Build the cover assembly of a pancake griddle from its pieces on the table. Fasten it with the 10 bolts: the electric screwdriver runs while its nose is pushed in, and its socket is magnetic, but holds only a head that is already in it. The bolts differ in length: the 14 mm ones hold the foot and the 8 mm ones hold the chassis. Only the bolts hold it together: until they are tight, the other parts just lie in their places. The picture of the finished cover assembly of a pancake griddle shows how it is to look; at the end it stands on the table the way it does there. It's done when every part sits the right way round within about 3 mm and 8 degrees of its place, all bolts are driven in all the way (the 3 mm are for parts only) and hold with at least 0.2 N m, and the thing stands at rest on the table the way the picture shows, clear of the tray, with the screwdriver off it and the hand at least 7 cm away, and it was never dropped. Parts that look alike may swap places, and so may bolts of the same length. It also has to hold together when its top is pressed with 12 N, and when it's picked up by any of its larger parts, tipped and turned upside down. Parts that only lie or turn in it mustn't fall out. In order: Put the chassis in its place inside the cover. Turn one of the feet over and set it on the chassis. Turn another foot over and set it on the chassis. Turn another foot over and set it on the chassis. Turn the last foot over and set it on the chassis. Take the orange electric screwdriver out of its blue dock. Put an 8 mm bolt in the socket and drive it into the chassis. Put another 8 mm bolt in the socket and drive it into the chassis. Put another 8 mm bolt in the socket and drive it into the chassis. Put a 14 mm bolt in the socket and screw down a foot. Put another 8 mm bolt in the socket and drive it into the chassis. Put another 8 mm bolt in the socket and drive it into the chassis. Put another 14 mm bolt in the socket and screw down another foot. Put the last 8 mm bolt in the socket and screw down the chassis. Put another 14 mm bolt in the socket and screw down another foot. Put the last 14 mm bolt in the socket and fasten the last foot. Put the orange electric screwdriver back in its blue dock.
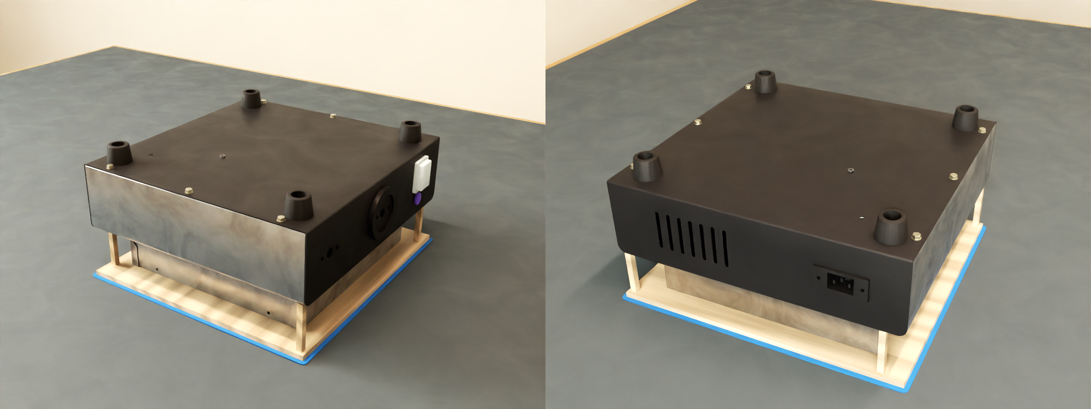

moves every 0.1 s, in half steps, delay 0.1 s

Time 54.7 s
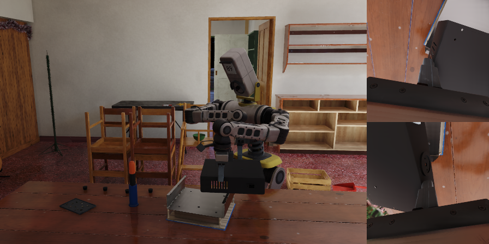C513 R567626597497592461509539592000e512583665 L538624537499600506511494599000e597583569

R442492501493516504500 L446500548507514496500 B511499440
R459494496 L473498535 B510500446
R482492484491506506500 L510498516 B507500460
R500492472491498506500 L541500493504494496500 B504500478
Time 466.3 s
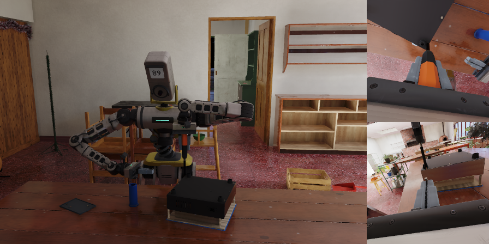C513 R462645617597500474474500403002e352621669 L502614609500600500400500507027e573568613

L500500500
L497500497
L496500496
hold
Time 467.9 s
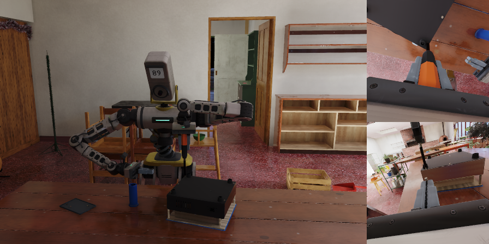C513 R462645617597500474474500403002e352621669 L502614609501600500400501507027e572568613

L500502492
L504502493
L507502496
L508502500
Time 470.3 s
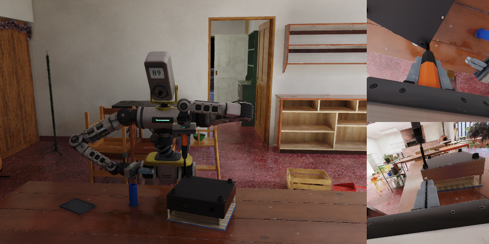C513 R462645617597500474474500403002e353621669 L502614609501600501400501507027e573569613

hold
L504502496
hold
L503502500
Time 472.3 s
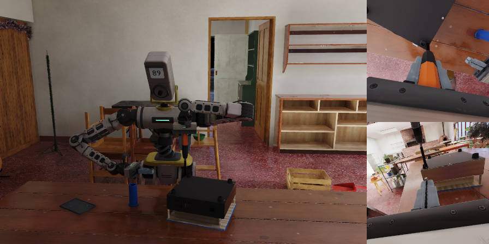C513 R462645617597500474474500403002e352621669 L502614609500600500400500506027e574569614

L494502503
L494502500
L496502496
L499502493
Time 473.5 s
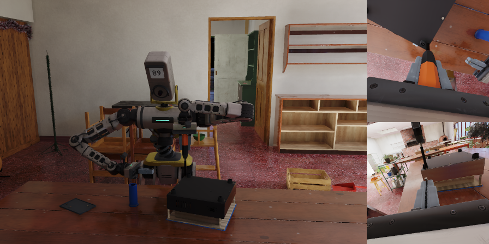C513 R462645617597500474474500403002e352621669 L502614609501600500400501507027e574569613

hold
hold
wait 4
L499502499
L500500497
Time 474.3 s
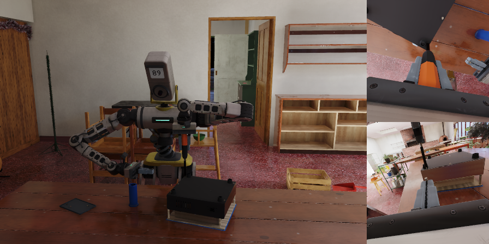C513 R462645617597500474474500403002e353621669 L502614609501600500400501507027e573569613

hold
L503502497
L503502500
L503502503
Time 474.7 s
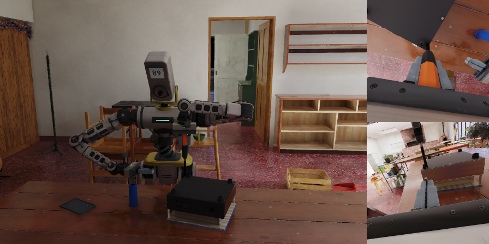C513 R462645617597500474474500403002e352621669 L502614608501600500400501507027e573569613

L501500504
L499498507
L496498504
L494498503
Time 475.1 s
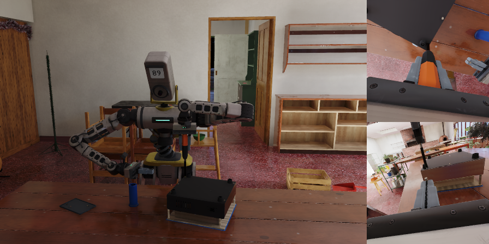C513 R462645616597500474474500403002e352621669 L502614609501600499400501506027e573569613

L494498500
L496498499
L499498496
L500498494e506498506
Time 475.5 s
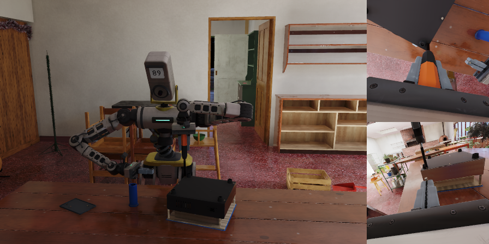C513 R462645616597500474474500403002e352621669 L502614609502600500400502507027e572568612

L504498496
L504498499
L504498501
L504498504
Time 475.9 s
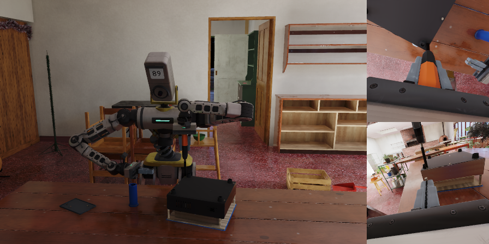C513 R462645617597500474474500403002e352621669 L502614608501600500400501507027e573568613

L503498506
L499498507
L497498506
L493498504
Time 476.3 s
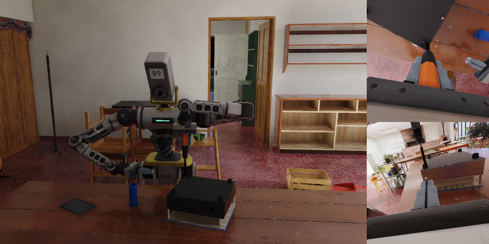C513 R462645616597500474474500403002e352621669 L502614609500600499400500506027e574568614

L492500500
L493500496
L497498494
L500498494
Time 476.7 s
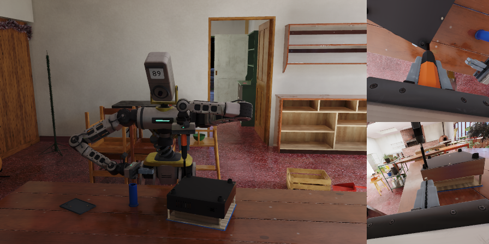C513 R462645616597500474474500403002e352621669 L501614608502600500400502507027e572568613

L503498494
L506498497
L506498500
L504498501
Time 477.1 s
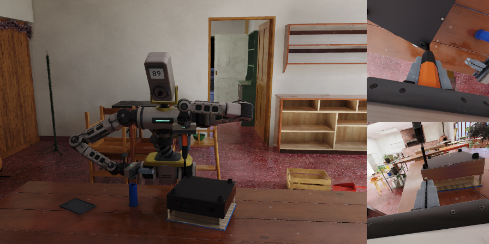C513 R462645617597500474474500403002e352621669 L502614608501600501400501507027e573568613

L500500503
L499502504
hold
L499500501
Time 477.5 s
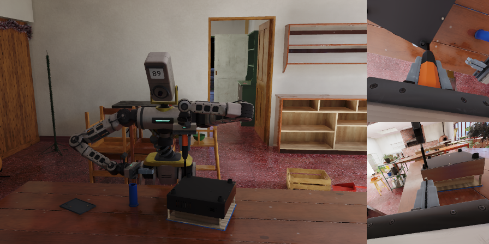C513 R462645616597500474474500403002e352621669 L502615608501600500400501507027e573569614

hold
hold
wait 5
L500500503
L500504503
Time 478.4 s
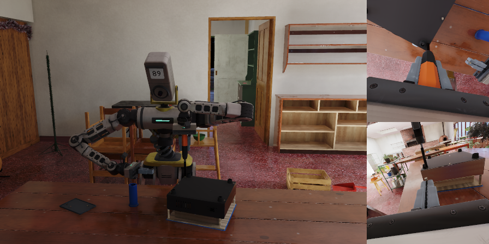C513 R462645616597500474474500403002e352621669 L502615608501600500400501507027e573569613

L499508501
L499510501
L499512501
L501512501
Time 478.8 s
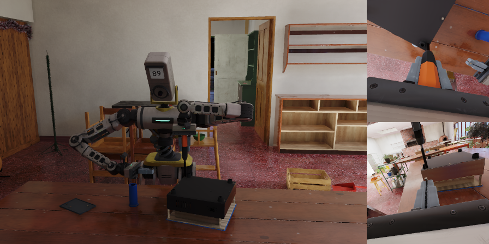C513 R462645617597500474474500403002e352621669 L502616609501600499400501506027e573569613

hold
hold
L500508500
hold
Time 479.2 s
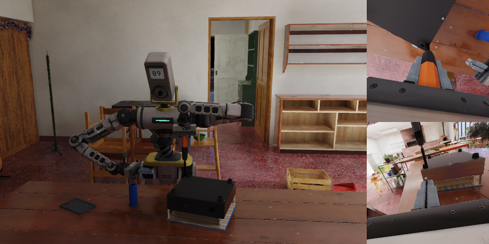C513 R462645617597500474474500403002e352621669 L502616609501600499400501506027e573569613

hold
hold
hold
hold
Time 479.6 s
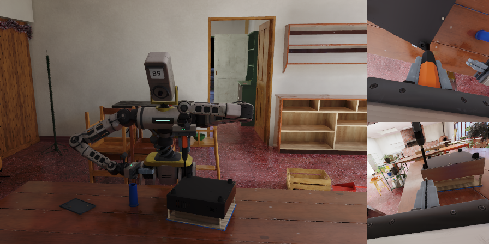C513 R462645617597500474474500403002e352621669 L502616608501600499400501506027e573569613

hold
hold
hold
hold
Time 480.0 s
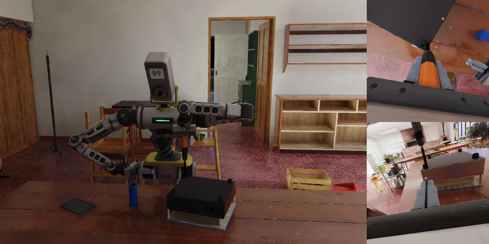C513 R462645617597500474474500403002e352621669 L502616608501600499400501506027e573569613

hold
hold
hold
hold
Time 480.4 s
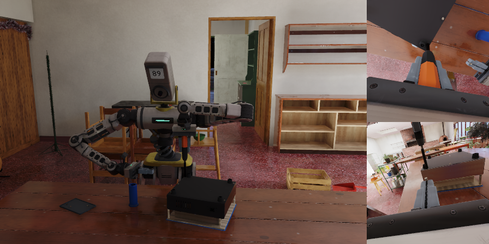C513 R462645617597500474474500403002e352621669 L502616608501600499400501506027e573569613

hold
hold
hold
hold
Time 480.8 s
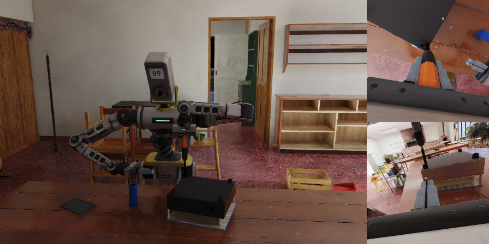C513 R462645617597500474474500403002e352621669 L502616608501600499400501506027e573569613

hold
hold
hold
hold
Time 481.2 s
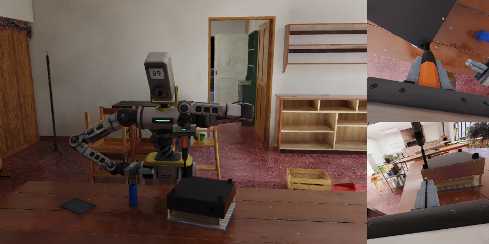C513 R462645617597500474474500403002e352621669 L502616608501600499400501506027e573569613

hold
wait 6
L501502501
L501494501
L501486501
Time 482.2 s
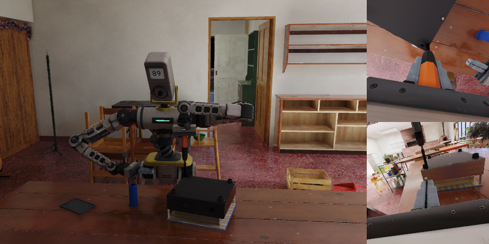C513 R462645617597500474474500403002e352621669 L502616608501600499400501506027e573569613

R501500499 L499474501
R503500500 L494458503
R508502497 L486454503
R520504494 L470456504
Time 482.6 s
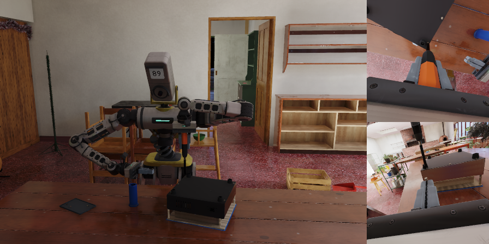C513 R462645616597500474474500403002e352621668 L502612609501600500400501507027e572567613

R533504490 L450462510
R542500486 L428470515e431460473
R547498485 L419480518
R548500486 L426492517
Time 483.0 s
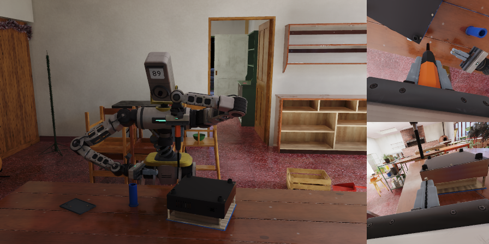C513 R469645614597500474474500403002e356626664 L492603611501600500400501507027e562560609

R544502487501500501500 L443500514
R531500492 L463502508
R518500496 L480502503
L492500500
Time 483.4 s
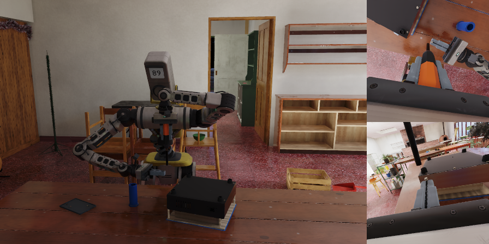C513 R478645612597500475475500403002e362631658 L479603614501600500400501507027e550556606

R503500500
hold
hold
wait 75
R500500500500500500509
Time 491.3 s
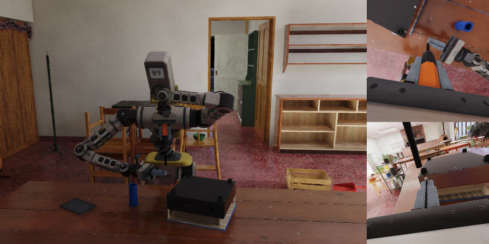C513 R479645612597500474474500403002e362631657 L478603614501600500400501507027e549556605

hold
hold
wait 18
L499500499
L497506497
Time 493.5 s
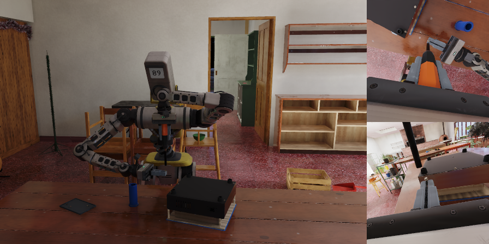C513 R479645612597500474474500403003e362631657 L478603614501600500400501507027e549556605

L494512494
L496518493
L496520493
L499518499
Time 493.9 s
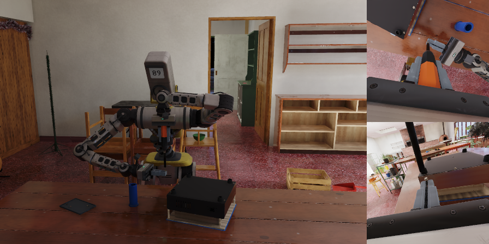C513 R479645612597500474474500403003e362631657 L477605613501600500400501507027e548558605

L500516500
L500512500
L500510500
L501508501
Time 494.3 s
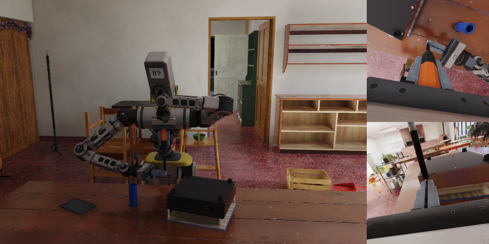C513 R479646611597501474474500403003e362631657 L477609612501600500400501507027e548559604

L501502501
L501494501
R500496500 L503492500
L503494500
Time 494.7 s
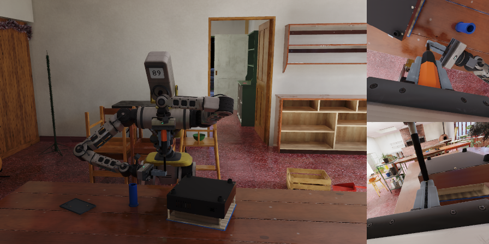C513 R479645612597501475475500403003e362631657 L477610612501600500400501507027e548560604

L503500500
L501506501
L500510500
L500512500
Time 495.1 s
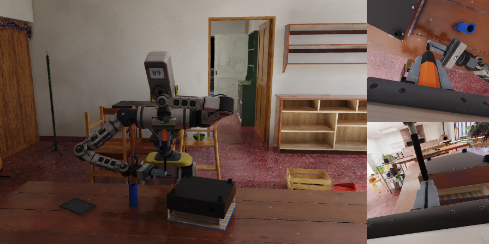C513 R479645612597501474474500403003e362631657 L478609612501600500400501507027e549560604

L500512500
hold
hold
L500504500
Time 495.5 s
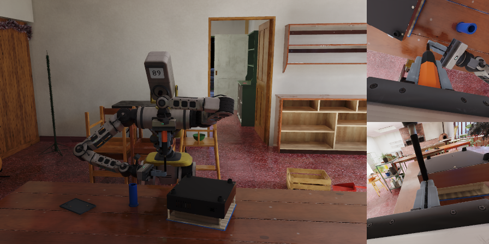C513 R479646612597501474474500403003e362631657 L478611612501600500400501506027e549560604

L500500500
L500496500
L499496501
L499498501
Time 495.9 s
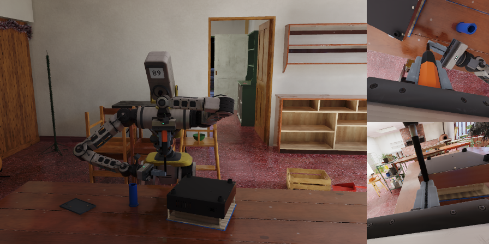C513 R479646612597501474474500403003e362631657 L478610612501600500400501507027e549560604

hold
hold
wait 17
R500500500500500500515
R500500500500500500505
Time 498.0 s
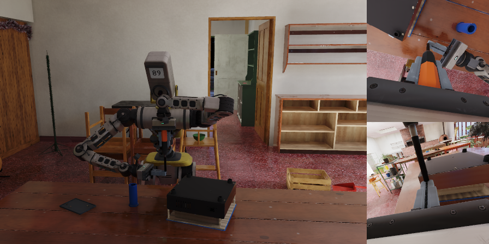C513 R479645612597500475475500403002e362631657 L478610612501600500400501507027e549560604

R500500500500500500497
hold
L500498500
hold
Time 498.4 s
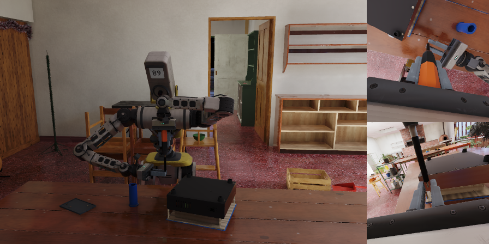C513 R479645612597500475475500403013e362631657 L478610612501600500400501507027e549560604

hold
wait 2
R500500500500500500504 L500494500
L500488500
R500500500500500500497 L506478500
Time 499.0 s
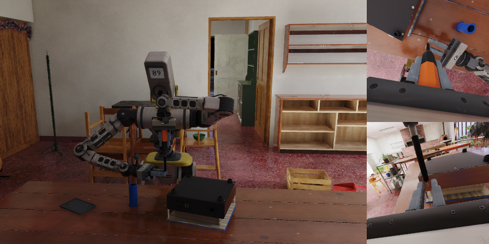C513 R479645612597500475475500403016e362631657 L478610612501600500400501507027e549560604

R496500501 L517470497
R479498507 L538470490
R458496511503500500500 L559476486
R436490507516502504500 L578486482
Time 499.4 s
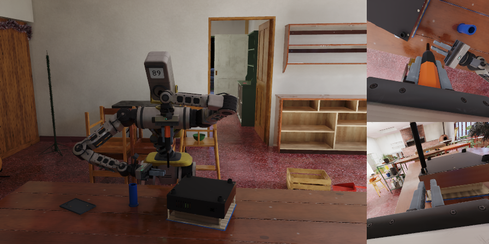C513 R476645612597500475475501403013e361630658 L483604611501600500400501507027e553559606

R424482500531504509500 L591494478
R429480491545504512500 L588500478e582522540
R442484487552506513504 L578500479
R449486486554508514500e476414496 L571498481
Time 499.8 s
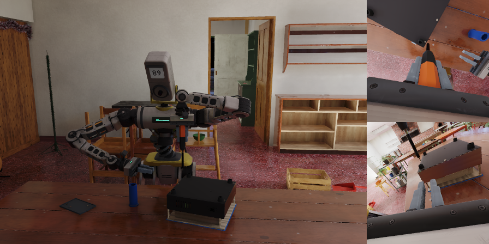C513 R461641612596514474471523407013e351614662 L501603607500600500400500507027e570563613

R451494484554512514497 L567498482
R452500483555514513500e489438503 L564496482
R451504481556516514500 L565496481
R446510480556520517500 L571496481
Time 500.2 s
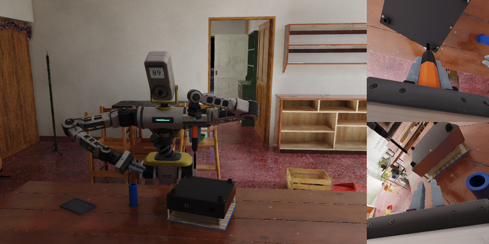C513 R450640609591533475460553426014e346597662 L516603602501600500400501507027e581567620

R445512479556524517500 L578496482
R441514477561532519500e499460504 L585498481
R435514477566538522500e500472506 L589500476
R429516477565542523500e499484504 L589500476
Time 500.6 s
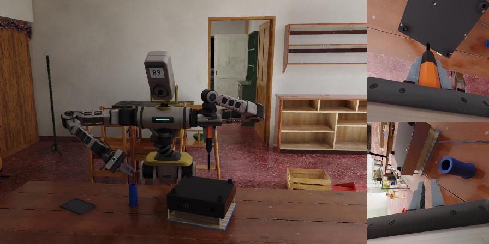C513 R438643604580555477440571463014e346586663 L533603598500600500400500507027e590573630

R428520476562546526500 L588502478
R427526474559550526500e501492490 L576506481
R427530474554554526500 L561514482
R425530478551558526500 L540512486
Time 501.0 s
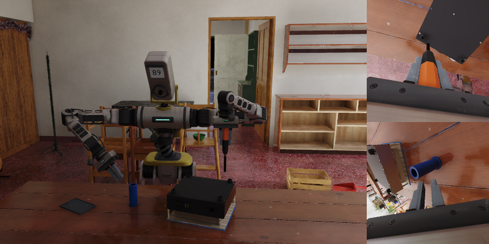C513 R422648599561577483425563519014e346583663 L551604593500600500400500507027e596577640

R425528481547560527500 L521508493
R427532480542562528500e509492472
R425538478539564531500
R425544478532566533500
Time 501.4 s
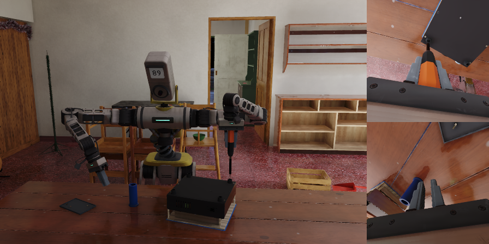C513 R406655595537592489435534568014e347582658 L555606592501600500400501507027e598579642

R425544478528568534500e513504462
R429552480524566533500
R435558480517560531500
R452550483510546524500 L500500500
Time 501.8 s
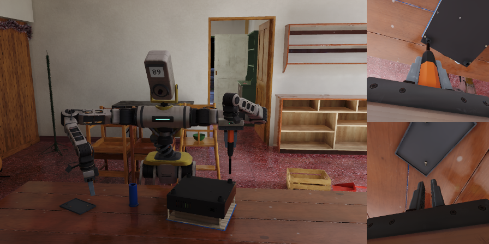C513 R392663591514599496466508594014e350582650 L555606592501600500400501507027e598578643

R470534487504530516500e513516476
R486520494503516508500 Le500502500
Re501508496
hold
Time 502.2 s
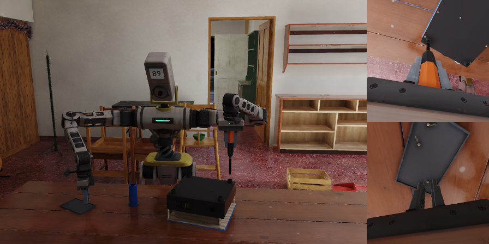C513 R385671588500600500490500600014e353584644 L555606592501600500400501507027e598580642

hold
R500498497
hold
hold
hold
